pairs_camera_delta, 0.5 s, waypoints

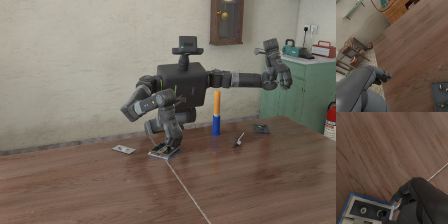R 12 144 1427, -27 73 62, 61 63 -48, 14, tips 15 26 124, 15 67 126, 7 43 74, -10 40 66, -22 39 60. L 584 -145 1689, 1 94 33, -33 -31 89, 96, tips 15 12 123, 21 -106 124, 4 -106 125, -13 -107 122, -28 -104 102. Base. Camera 671, -2 -94 -33

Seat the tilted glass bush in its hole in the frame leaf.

R: position x=-7 y=+17 z=+12 rotation rx=-0.1 ry=+0.0 rz=+0.0 grip=-1 thumb thumb_x=+0 thumb_y=+1 thumb_z=+0 index index_x=+0 index_y=+0 index_z=+0 middle middle_x=-1 middle_y=+0 middle_z=+0 ring ring_x=+0 ring_y=+0 ring_z=+0 little little_x=+0 little_y=+0 little_z=-1 | L: position x=+0 y=+0 z=+0 | base forward=+0 left=+0 turn_left=+0.0
